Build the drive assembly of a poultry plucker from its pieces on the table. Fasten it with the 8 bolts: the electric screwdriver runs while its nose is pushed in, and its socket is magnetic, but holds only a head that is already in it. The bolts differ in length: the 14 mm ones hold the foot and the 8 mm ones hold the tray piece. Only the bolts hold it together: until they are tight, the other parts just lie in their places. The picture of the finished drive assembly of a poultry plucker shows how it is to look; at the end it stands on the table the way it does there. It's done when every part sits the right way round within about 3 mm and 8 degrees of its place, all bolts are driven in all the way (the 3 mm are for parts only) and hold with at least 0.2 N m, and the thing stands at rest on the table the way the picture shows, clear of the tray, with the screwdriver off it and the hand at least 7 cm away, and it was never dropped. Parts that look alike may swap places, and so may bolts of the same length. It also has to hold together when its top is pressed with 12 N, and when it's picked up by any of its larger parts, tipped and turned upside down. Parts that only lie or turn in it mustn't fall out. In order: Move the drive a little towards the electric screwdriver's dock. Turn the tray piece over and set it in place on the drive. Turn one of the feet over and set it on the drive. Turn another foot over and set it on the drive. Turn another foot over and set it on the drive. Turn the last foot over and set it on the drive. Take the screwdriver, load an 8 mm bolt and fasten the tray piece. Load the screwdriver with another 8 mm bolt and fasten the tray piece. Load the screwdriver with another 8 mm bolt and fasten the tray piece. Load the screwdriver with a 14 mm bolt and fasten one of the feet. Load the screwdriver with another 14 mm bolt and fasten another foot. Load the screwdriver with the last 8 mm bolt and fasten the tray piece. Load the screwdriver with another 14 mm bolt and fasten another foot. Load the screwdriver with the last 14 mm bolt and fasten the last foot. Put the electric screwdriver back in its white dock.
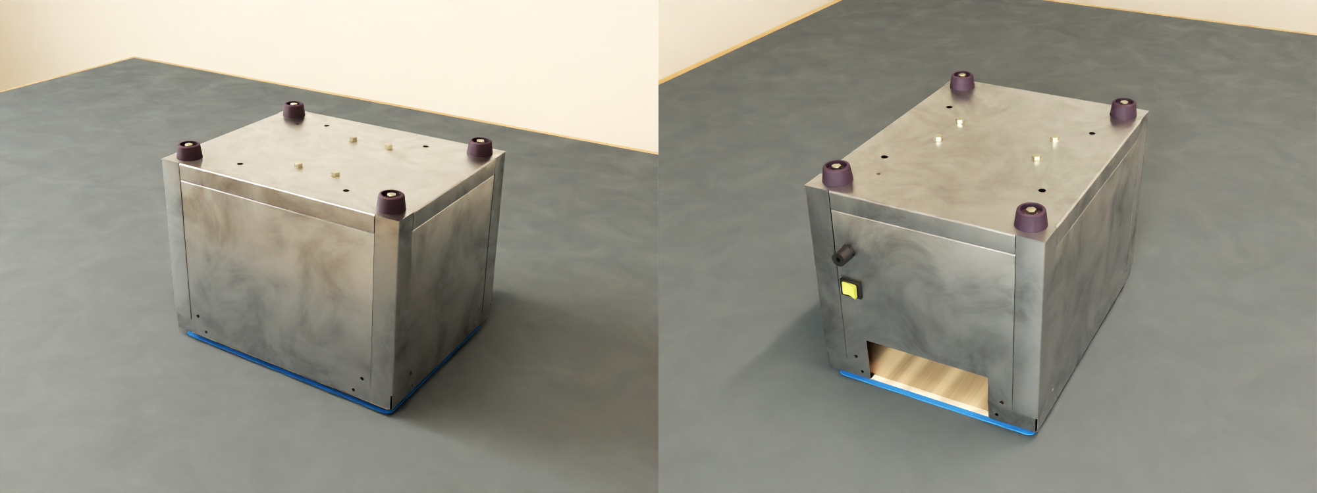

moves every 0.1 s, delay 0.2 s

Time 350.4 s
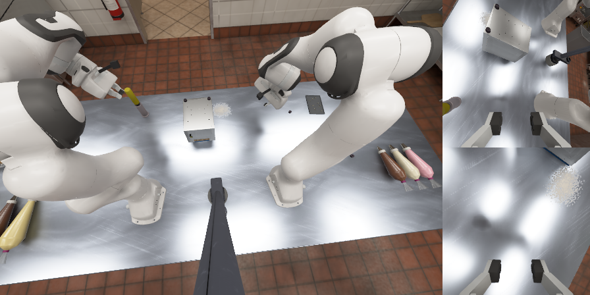C567 R562694399462591485443489581038e579562323 L395643370564574481526455415036e413558283

R551515502494508504500
R550514502494508503500
R548515501494508503500
R542515500495507502500
R534514500496506502500
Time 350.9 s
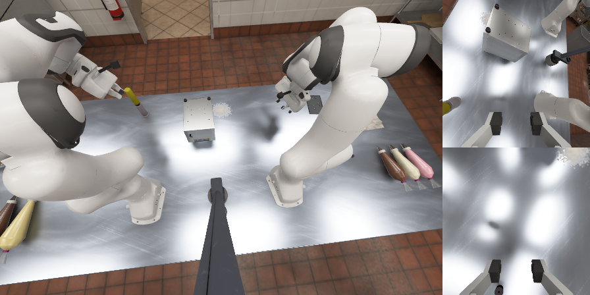C567 R589701400454587482456495590038e582567335 L395643370564574481526455415036e413558283

R525513501497504502500
R518513502498502501500
R509510501499501500500
R503506500
hold
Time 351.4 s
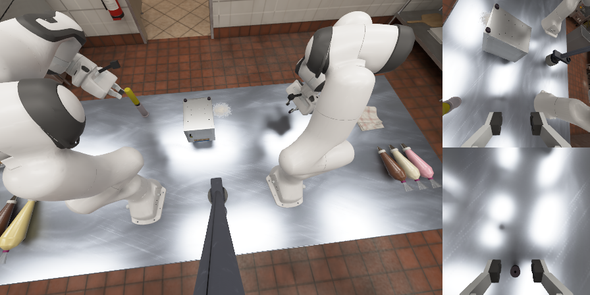C567 R604709401449584480463499593038e586574346 L395643370564574481526455415036e413558283

R500501500
hold
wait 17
R501501501
R502503502
R504506502
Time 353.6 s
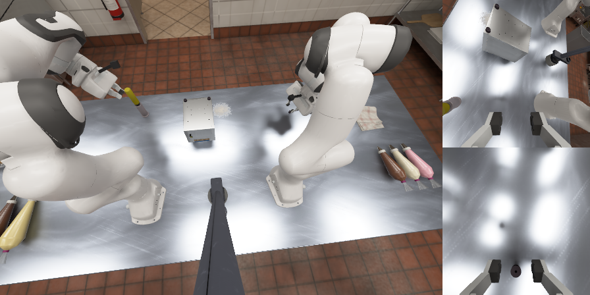C567 R604710401450584481463499593038e586575348 L395643370564574481526455415036e413558283

R507511503
R510514504
R509516503
R506516502
R503514500
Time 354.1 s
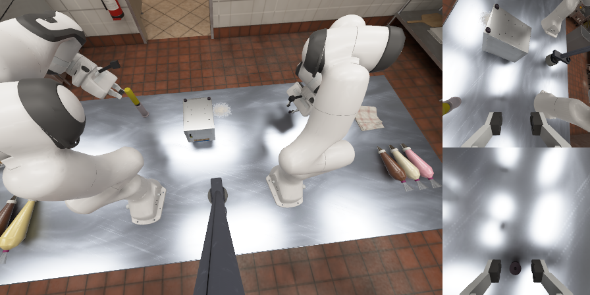C567 R607714402450584480463500593038e586579352 L395643370564574481526455415036e413558283

R501510500500500500475
R501505500
R501503500
hold
hold
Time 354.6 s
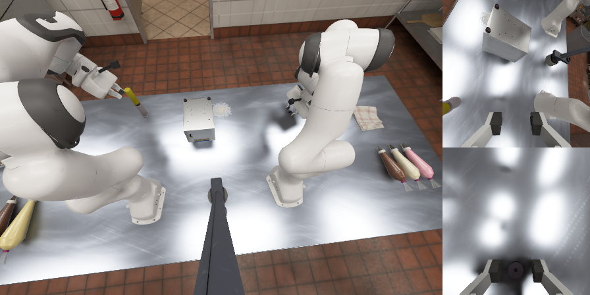C567 R609720402449584480463500593037e587583356 L395643370564574481526455415036e413558283

hold
hold
R499500500500500500494
hold
hold
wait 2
